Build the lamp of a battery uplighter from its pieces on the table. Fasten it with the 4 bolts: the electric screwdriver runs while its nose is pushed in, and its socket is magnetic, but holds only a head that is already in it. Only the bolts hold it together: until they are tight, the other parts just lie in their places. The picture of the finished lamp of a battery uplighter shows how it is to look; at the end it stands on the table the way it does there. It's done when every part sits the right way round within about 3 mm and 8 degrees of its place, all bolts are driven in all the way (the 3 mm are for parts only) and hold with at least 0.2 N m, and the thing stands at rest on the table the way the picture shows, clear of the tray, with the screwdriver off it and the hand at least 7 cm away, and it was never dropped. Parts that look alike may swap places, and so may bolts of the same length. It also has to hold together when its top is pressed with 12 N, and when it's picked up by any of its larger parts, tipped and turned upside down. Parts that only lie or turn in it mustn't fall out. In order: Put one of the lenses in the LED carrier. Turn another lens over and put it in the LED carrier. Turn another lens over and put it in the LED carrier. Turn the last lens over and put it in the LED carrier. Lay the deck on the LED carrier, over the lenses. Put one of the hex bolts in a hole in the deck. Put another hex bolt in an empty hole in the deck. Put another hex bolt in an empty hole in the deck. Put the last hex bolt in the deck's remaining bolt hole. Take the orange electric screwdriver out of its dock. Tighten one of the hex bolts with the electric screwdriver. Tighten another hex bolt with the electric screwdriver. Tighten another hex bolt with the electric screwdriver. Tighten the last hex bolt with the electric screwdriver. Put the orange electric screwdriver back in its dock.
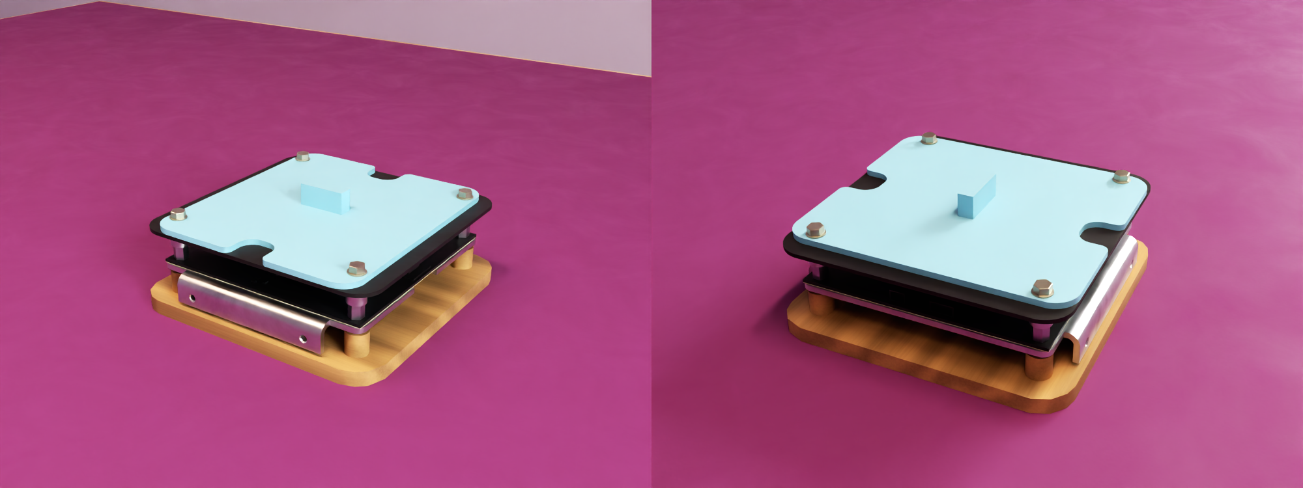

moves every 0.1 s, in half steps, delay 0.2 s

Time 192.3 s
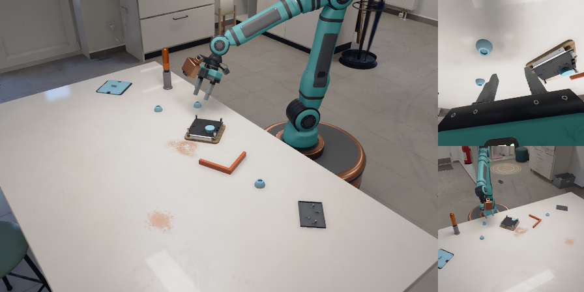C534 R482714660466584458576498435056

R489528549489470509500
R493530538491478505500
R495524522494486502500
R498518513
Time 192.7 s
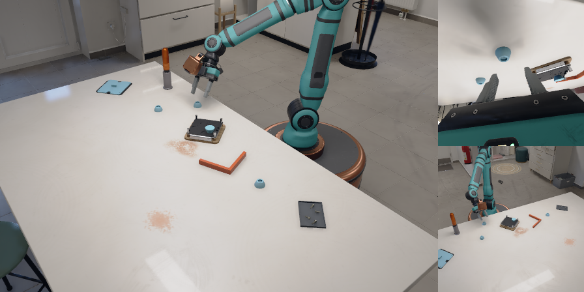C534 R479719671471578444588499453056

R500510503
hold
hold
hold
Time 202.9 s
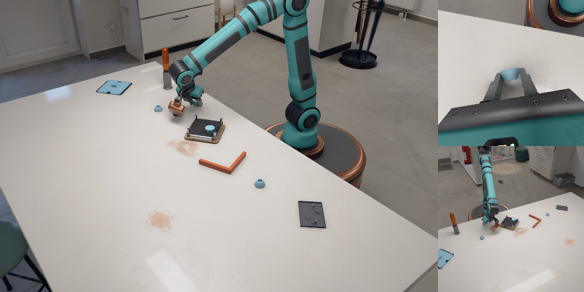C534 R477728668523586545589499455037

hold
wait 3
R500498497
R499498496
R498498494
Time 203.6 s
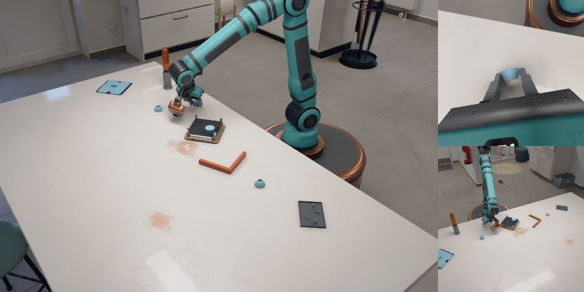C534 R477728669524586545589499455037

R498500494
R499500493
R499500493
R499500493
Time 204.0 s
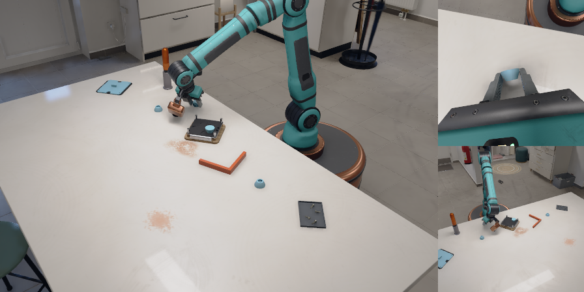C534 R476728667524586545589499455037

R498500494
R499500496
hold
hold
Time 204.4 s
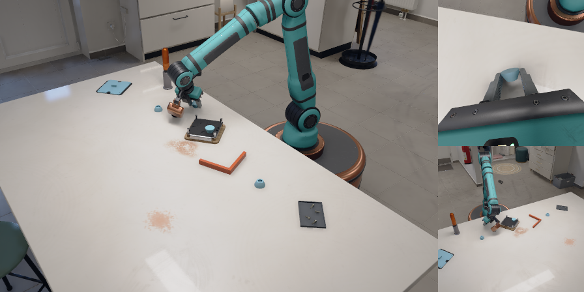C534 R476728666524586545589499455037

hold
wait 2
R501498502500500500519
hold
hold
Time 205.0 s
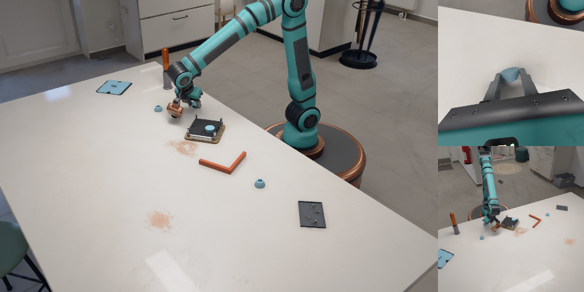C534 R476728666524586545589499455049

hold
R500496500
R500490500
R503484500
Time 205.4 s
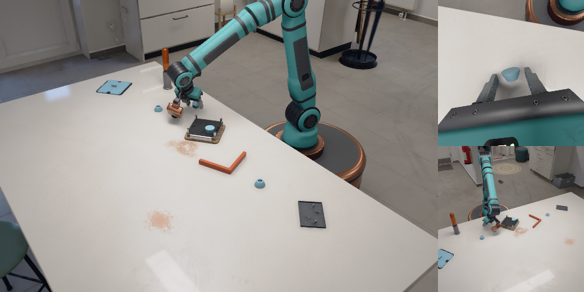C534 R476728666524586545589499455056

R503476500
R503476500
R501482502
hold
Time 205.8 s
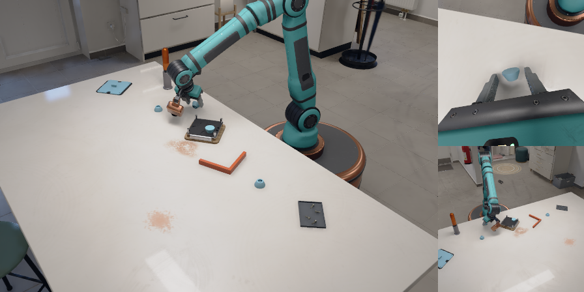C534 R476725666524586545589499455056

hold
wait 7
R501498502497500503500
R501498502491500505500
R501496502484500509500
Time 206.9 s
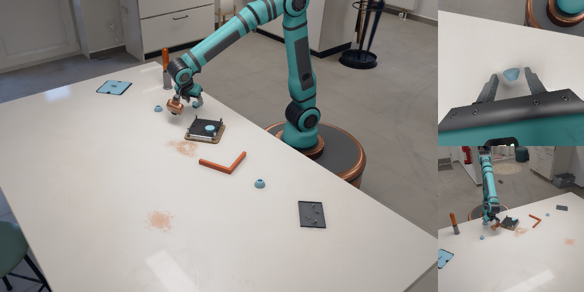C534 R476724666524586545589499455056

R503494503474500512500
R503492503466500516500
R504492505462500520500
R503492503462500520500
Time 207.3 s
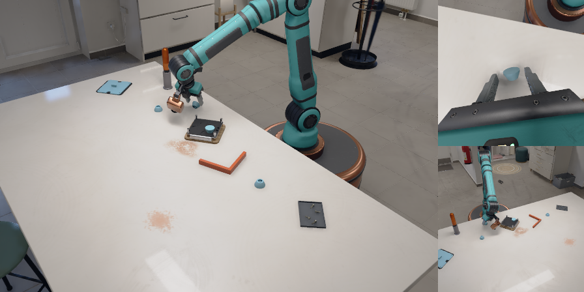C534 R476724666517593532589499455056

R503494503459500520500
R503494503459500520500
R504494505459500520500
R505492503460500518500
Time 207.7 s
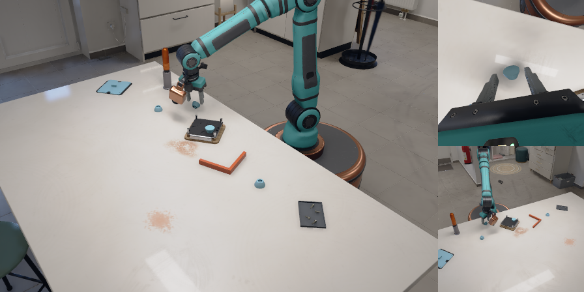C534 R476723667506600508590498456056

R505492503460500518500
R504494505460500521500
R504496505460502521500
R503498503460502521500
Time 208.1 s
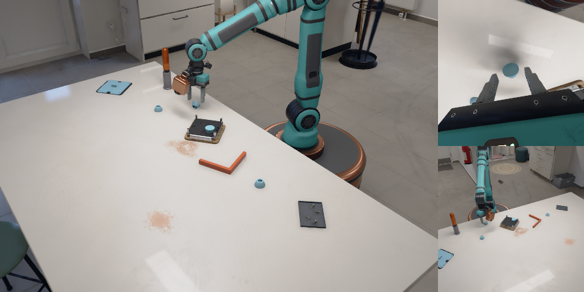C534 R477723667496599487590498456056

R504500502460500518500
R505502503460500518500
R504500505462500520500
R502500506460500521500
